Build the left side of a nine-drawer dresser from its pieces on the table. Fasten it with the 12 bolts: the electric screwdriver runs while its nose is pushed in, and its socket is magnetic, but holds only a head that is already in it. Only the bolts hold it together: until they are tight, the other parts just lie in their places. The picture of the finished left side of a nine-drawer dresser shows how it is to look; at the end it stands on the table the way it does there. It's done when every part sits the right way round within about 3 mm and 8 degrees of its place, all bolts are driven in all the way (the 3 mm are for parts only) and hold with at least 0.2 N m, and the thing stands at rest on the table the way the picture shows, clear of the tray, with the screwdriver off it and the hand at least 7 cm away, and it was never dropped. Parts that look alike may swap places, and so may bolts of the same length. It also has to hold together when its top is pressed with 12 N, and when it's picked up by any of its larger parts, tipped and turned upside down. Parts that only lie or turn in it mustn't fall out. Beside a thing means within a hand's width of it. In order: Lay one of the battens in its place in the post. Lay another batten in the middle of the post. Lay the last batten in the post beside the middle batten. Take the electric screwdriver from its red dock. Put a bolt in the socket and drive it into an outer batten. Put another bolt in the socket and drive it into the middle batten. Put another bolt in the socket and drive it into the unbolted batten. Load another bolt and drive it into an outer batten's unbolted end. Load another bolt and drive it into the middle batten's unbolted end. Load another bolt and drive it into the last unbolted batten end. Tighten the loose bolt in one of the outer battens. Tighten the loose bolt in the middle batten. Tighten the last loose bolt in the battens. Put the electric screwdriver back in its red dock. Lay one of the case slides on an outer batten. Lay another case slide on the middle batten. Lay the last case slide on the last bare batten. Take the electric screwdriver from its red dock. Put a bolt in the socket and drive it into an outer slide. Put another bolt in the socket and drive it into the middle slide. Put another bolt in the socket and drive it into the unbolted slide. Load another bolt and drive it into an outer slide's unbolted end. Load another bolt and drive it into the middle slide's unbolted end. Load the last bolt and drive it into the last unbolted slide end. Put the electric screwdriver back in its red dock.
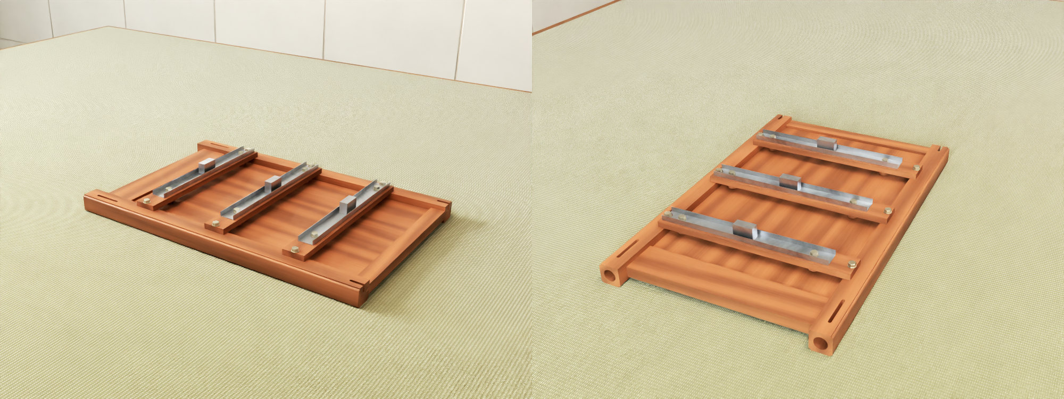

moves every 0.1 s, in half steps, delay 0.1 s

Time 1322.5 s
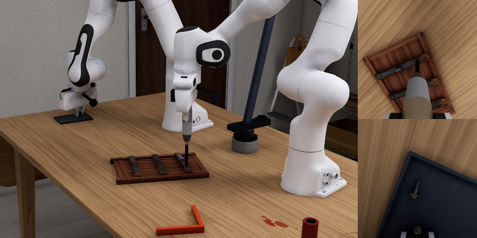C518 R396695853500600500440500420002e453551828 L512645697502600500481500402032e613534696

L502500501
hold
hold
hold
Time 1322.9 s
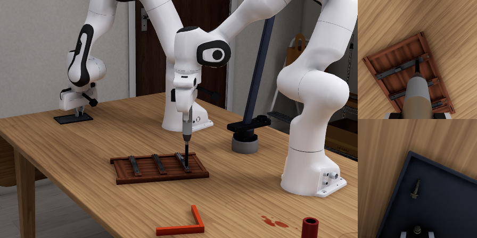C518 R396695853500600500440500420002e453551828 L512645697502600500481500402032e614534696

hold
hold
hold
hold
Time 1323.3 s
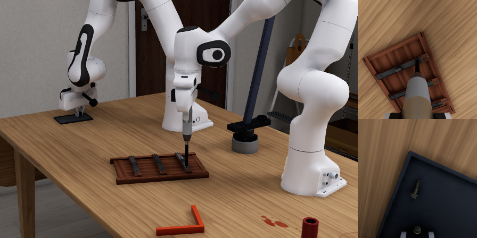C518 R396695853500600500440500420002e453551828 L512645697502600500481500402032e614534696

hold
hold
hold
hold
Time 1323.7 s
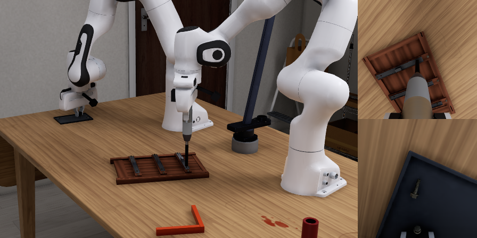C518 R396695853500600500440500420002e453551828 L512645697502600500481500402032e614534696

hold
L500498500
hold
L500496500
